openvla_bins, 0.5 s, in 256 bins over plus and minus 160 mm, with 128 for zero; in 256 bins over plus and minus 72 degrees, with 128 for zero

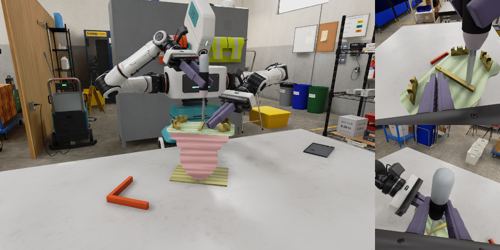R 62 -147 816, 61 69 -39, -69 21 -70, 32. L 80 -4 802, -70 61 -37, -60 -21 77, 4. Base. Camera 409, 0 -96 -27

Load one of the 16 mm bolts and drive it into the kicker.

129 130 128 128 128 128 0 128 128 128 128 128 128 14 128 128 128
